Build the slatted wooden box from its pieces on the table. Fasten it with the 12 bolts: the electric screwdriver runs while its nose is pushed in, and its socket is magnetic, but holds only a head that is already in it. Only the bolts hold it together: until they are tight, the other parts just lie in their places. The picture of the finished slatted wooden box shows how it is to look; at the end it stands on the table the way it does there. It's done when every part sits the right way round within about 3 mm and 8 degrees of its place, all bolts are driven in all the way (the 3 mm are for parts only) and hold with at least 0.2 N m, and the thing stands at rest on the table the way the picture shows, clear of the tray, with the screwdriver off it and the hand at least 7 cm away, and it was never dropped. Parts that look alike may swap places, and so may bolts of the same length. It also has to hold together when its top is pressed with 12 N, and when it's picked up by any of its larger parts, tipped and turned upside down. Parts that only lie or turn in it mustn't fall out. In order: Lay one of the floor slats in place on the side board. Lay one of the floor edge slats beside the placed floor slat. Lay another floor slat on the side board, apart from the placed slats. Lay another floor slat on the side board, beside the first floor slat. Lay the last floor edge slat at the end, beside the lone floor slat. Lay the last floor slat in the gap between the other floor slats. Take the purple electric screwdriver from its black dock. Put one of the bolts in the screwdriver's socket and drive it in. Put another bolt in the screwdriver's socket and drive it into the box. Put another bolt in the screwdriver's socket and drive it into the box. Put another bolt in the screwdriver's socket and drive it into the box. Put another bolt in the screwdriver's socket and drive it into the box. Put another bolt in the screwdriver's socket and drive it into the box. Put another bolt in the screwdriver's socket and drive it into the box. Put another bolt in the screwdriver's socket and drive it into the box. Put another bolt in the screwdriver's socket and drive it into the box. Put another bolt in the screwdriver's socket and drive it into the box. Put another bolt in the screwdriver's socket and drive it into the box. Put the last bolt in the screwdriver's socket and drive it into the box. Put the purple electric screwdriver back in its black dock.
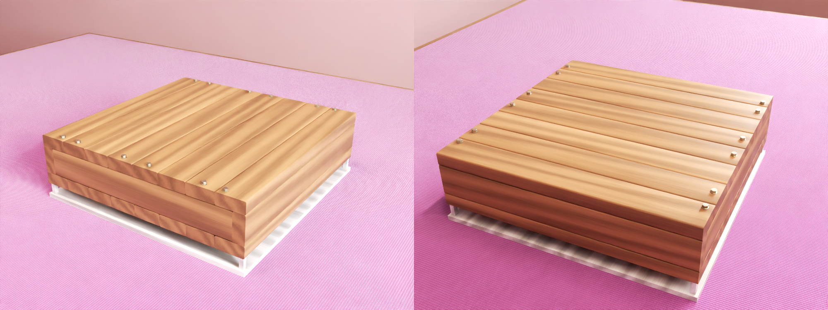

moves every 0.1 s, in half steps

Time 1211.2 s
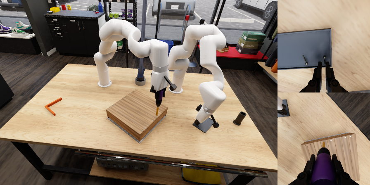C539 R533633407510599488421501439036e462578499 L605694412489598514421500439008e594566483

hold
hold
hold
hold
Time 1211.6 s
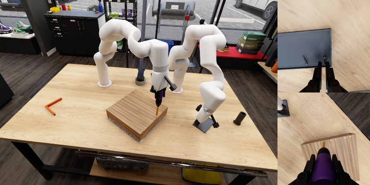C539 R533633407510599488421501439036e462578499 L605694412489598514421500439008e594566483

R500510502
R500504502
R500494502
R498486502
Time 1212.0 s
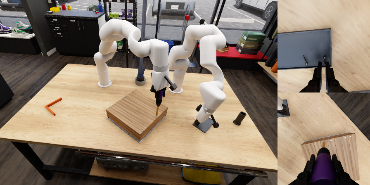C539 R533632408509599488421500439036e462578499 L605694412489598514421500439008e594566483

R498478502
R498474500
R500482500
hold
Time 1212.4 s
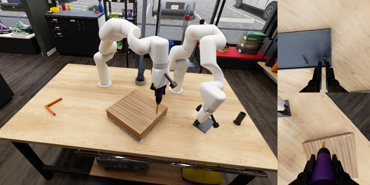C539 R532629408509599489420501439036e462578499 L605694412489598514421500439008e594566483

hold
hold
hold
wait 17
R500500500
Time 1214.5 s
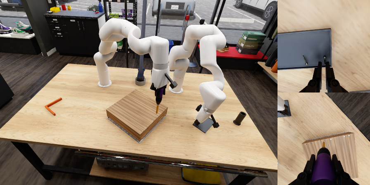C539 R532629408509599489421501439036e462578499 L605694412489598514421500439008e594566483

R500502500
R500506498
R500508500
R498508500
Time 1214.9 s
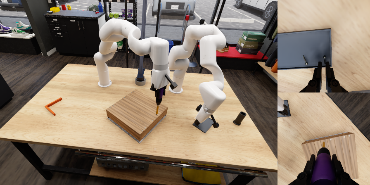C539 R532630408509599489420501439036e462578499 L605694412489598514421500439008e594566483

R500506502
R500502502
R500504502
R500504500
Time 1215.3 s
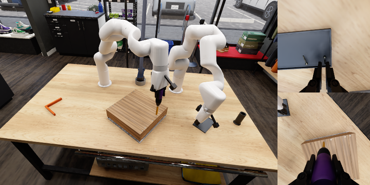C539 R532632408509599489421501439036e462578499 L605694412489598514421500439008e594566483

R500504500
R500508500
R498510500
R498512502
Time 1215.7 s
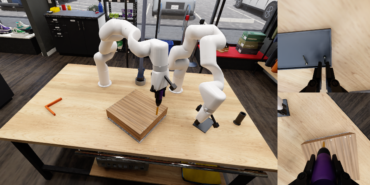C539 R532632408510599488421501439036e462578499 L605694412489598514421500439008e594566483

R498514502
hold
hold
hold
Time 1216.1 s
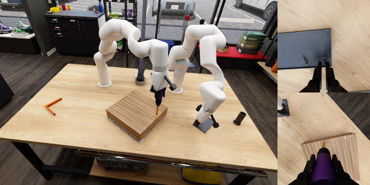C539 R532633408510599488421501439036e461577499 L605694412489598514421500439008e594566483

hold
hold
hold
hold
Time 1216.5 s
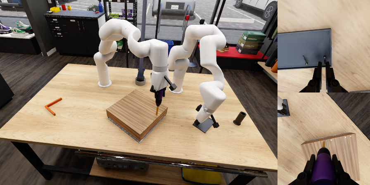C539 R532633408510599488421501439036e461577500 L605694412489598514421500439008e594566483

hold
R498510500
R498504500
R498496500
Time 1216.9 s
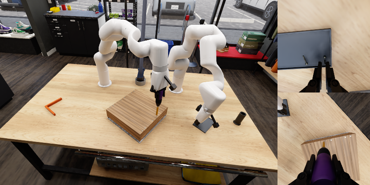C539 R532633408510599488421501439036e461577499 L605694412489598514421500439008e594566483

R498486500
R498478502
R500474502500500500500
R500482502
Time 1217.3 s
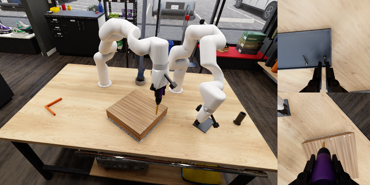C539 R532630408509599489421501439036e461578499 L605694412489598514421500439008e594566483

hold
R500496500
hold
hold
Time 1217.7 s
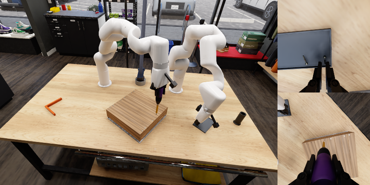C539 R532629408509599489421501439036e461578499 L605694412489598514421500439008e594566483

R500498500
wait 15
R500498500
R502500498
R503504494
R502508496
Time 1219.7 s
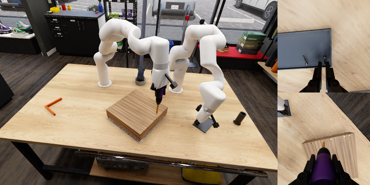C539 R533629408509599489421501439036e462578498 L605694412489598514421500439008e594566483

R500510498
R500508500
R502506500
R500506500
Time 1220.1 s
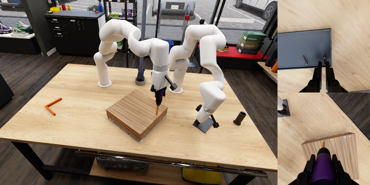C539 R533631407509599489421501439036e462579498 L605694412489598514421500439008e594566483

R500504500
R500504500
R500502502
R500508502
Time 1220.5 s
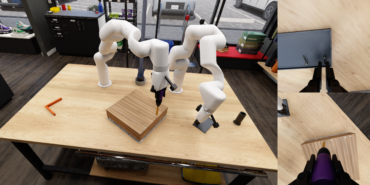C539 R533632408509599489421501439036e462578498 L605694412489598514421500439008e594566483

R500512502
R500516500
hold
hold
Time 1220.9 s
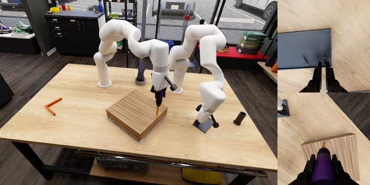C539 R533633407510599488421501439036e462578499 L605694412489598514421500439008e594566483

R498514502
hold
hold
hold
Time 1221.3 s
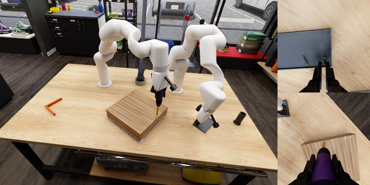C539 R533633407510599488421501439036e462578499 L605694412489598514421500439008e594566483

hold
hold
hold
R498512502
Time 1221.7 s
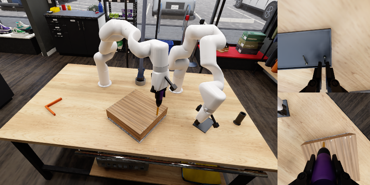C539 R533633407510599488421501439036e462578499 L605694412489598514421500439008e594566483

R498508502
R498502502
R498492502
R498482504
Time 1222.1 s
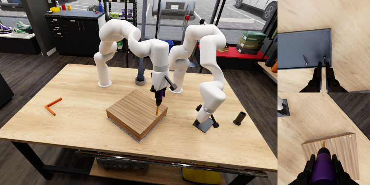C539 R533632408509599489421501439036e462578499 L605694412489598514421500439008e594566483

R500476502
R500476500
R498490500
hold
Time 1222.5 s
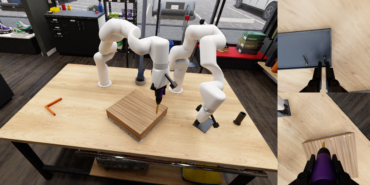C539 R533629408509599489421501439036e462578498 L605694412489598514421500439008e594566483

hold
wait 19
R500502500
R502506500
R502510500
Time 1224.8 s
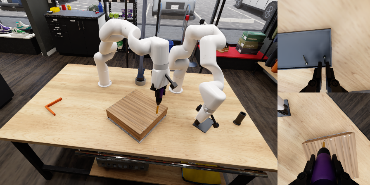C539 R533630408509599489420501439036e462578498 L605694412489598514421500439008e594566483

R502510498
R500508498
R498504498
R500502500
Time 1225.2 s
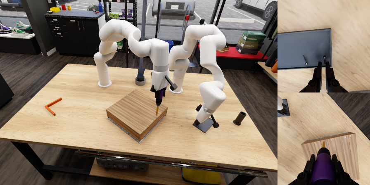C539 R533632408509599489421501439036e462578498 L605694412489598514421500439008e594566483

R500502500
R500504500
R500508500
R500512500
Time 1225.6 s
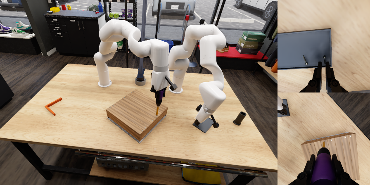C539 R533632408509599489421501439036e462578498 L605694412489598514421500439008e594566483

R498516500
hold
hold
hold
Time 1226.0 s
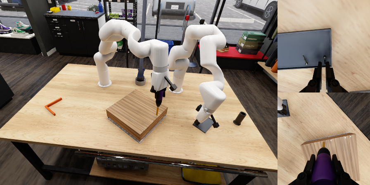C539 R533633407510599488421501439036e462578499 L605694412489598514421500439008e594566483

hold
hold
hold
hold
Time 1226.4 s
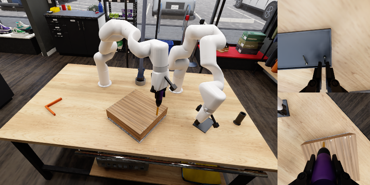C539 R533633407510599488421501439036e461578499 L605694412489598514421500439008e594566483

hold
hold
R500508502
R500500502
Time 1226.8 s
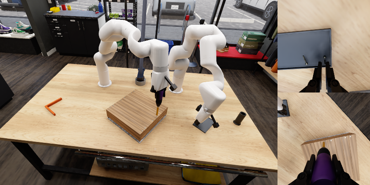C539 R533632407510599488421501439036e462578499 L605694412489598514421500439008e594566483

R498492502
R498484502502500502500
R498478502
R500476502
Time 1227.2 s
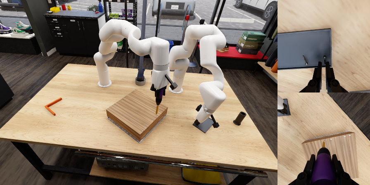C539 R533630408509599490421501439036e462579498 L605694412489598514421500439008e594566483

hold
hold
hold
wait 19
R500500498
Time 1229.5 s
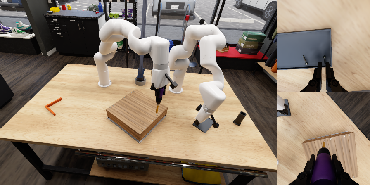C539 R532629408509599489421501439036e462579498 L605694412489598514421500439008e594566483

R502502496
R501506494
R500508498
R500508500
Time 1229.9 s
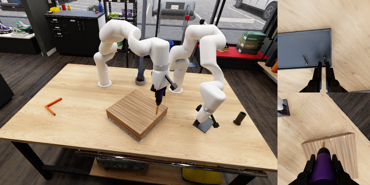C539 R533630407509599490421501439036e462579497 L605694412489598514421500439008e594566483

R500506500
R500504500
R500502500
R500504500
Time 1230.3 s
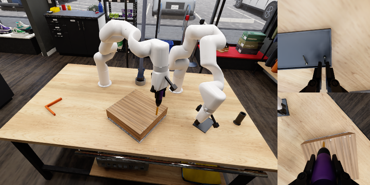C539 R533632407509599489421501439036e462579497 L605694412489598514421500439008e594566483

R500504502
R498508502
R498508502e505500508
R498506500
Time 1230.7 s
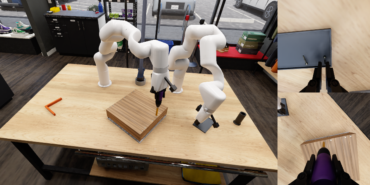C539 R532634407509599489421500439036e462579498 L605694412489598514421500439008e594566483

hold
hold
R500496500
hold
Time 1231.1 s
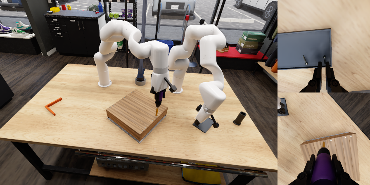C539 R532634407509599489421500439036e463579499 L605694412489598514421500439008e594566483

hold
hold
hold
hold
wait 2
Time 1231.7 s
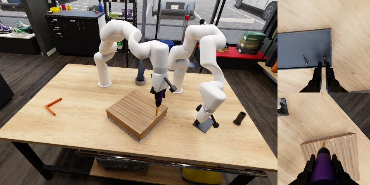C539 R532634407509599489421500439036e463579499 L605694412489598514421500439008e594566483

hold
hold
hold
hold
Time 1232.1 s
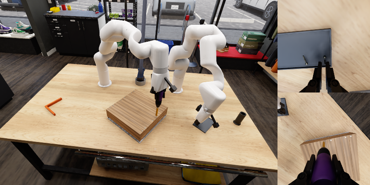C539 R532634407509599489421500439036e463579499 L605694412489598514421500439008e594566483

hold
hold
hold
hold
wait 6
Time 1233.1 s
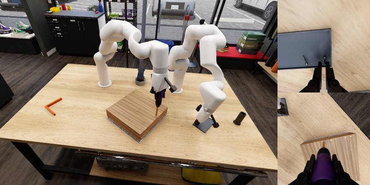C539 R532634407509599489421500439036e463579499 L605694412489598514421500439008e594566483

hold
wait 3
L498502500500494500500
L498506498500484500500
L498508498500482500500
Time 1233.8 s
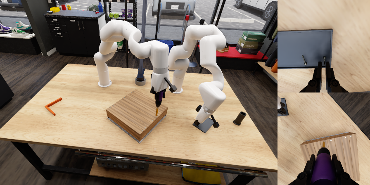C539 R532634407509599489421500439036e463579499 L605695412488598513425500434008e594566483

L498508500500486500500
L498508500500492500500
L498508502
hold
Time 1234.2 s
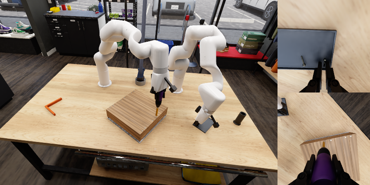C539 R532634407509599489421500439036e463579499 L604696412488598513429500430008e594567482

L500500502
L502500504
L502500504
L502502502
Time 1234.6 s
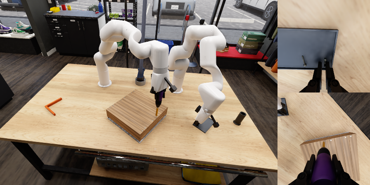C539 R532634407509599489421500439036e463579499 L605696413488598513429500430008e594567482

L502504500
L502508500
L502506500
L500508500
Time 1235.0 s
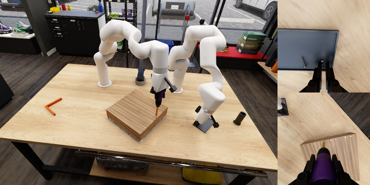C539 R532634407509599489421500439036e463579499 L605697413488598512428500430008e594567482

L500500500
hold
hold
hold
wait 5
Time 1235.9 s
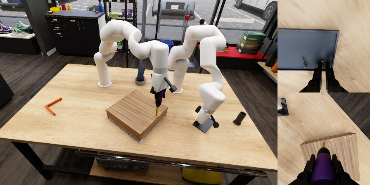C539 R532634407509599489421500439036e463579499 L605697413488598512429500430008e594567482

hold
R500502500 L500500500500500500495
R498508502
R498514502
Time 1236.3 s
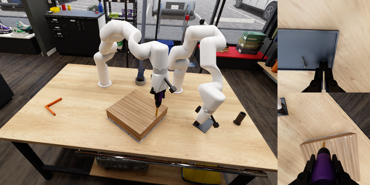C539 R532636407509599489421501439036e463579499 L605697413488598512429500430003e594567482

R500514502 L500500500500500500494
R500514502
R498518504
R498520504
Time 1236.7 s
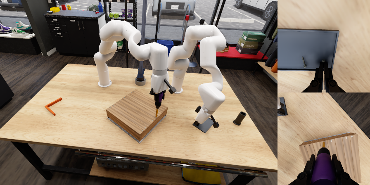C539 R532637407509599488421500439036e462578499 L605697413488598512429500430002e594567482

hold
hold
hold
hold
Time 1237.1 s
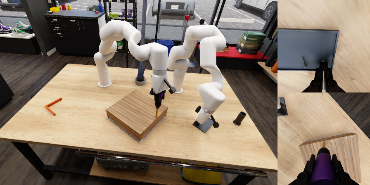C539 R532637407509599488421500439036e462578499 L605697413488598512429500430002e594567482

hold
hold
hold
hold
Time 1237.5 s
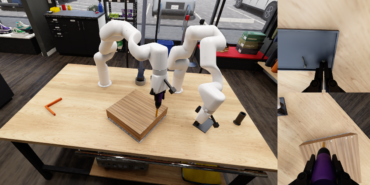C539 R532637407509599488421500439036e462578499 L605697413488598512429500430002e594567482

hold
hold
hold
hold
